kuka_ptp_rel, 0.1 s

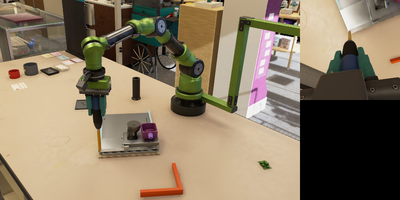R joints 3 44 18 56 -43 99 118, 536 52 188, -1 -1 -100, -69 72 0, 32. Camera 991 820 658, -60 -67 -44, -75 66 2

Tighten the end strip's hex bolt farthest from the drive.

GRIP(0.0)
